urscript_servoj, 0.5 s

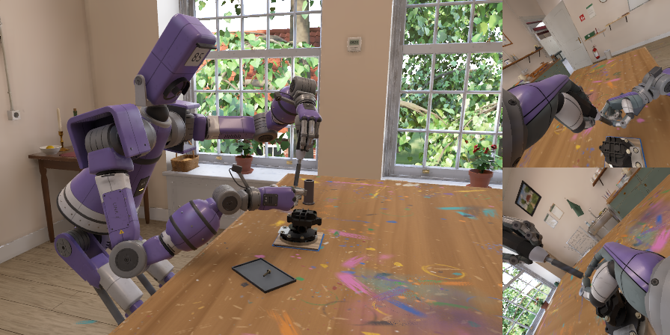R joints 49 17 -26 120 27 -38 86, 550 34 928, 26 96 -10, 97 -26 1, 0, tips 18 37 106, 19 56 107, 6 45 63, -10 43 56. L joints 116 40 -52 92 99 -75 -7, 560 64 1050, -1 -26 -97, -49 84 -22, 21, tips 16 -29 124, 23 -66 125, 7 -63 125, -10 -43 56. Torso joints 314. Base. Camera 816 -1068 1256, -34 91 -22, 94 34 -1
servoj([0.8540, 0.2995, -0.4515, 2.0882, 0.4733, -0.6675, 1.4953]) # right
rq_move(255) # right
set_thumb([0.018, 0.037, 0.106]) # right
set_index([0.019, 0.056, 0.107]) # right
set_middle([0.006, 0.045, 0.063]) # right
set_ring([-0.010, 0.043, 0.056]) # right
servoj([2.0188, 0.6920, -0.9129, 1.6106, 1.7317, -1.3013, -0.1180]) # left
rq_move(200) # left
set_thumb([0.016, -0.029, 0.124]) # left
set_index([0.023, -0.066, 0.125]) # left
set_middle([0.007, -0.063, 0.125]) # left
set_ring([-0.010, -0.043, 0.056]) # left
set_torso([0.314])
set_base([0.000, 0.000, 0.0000])

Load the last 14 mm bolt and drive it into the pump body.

servoj([0.8259, 0.3433, -0.4462, 2.0879, 0.5015, -0.6289, 1.4789]) # right
set_thumb([0.017, 0.036, 0.106]) # right
set_index([0.019, 0.058, 0.108]) # right
set_middle([0.006, 0.044, 0.072]) # right
set_ring([-0.010, 0.040, 0.064]) # right
servoj([2.0160, 0.7491, -0.8906, 1.6722, 1.7238, -1.2914, -0.0713]) # left
rq_move(240) # left
set_thumb([0.020, -0.059, 0.112]) # left
set_index([0.021, -0.047, 0.118]) # left
set_middle([0.006, -0.052, 0.120]) # left
set_base([0.000, 0.000, -0.0003])
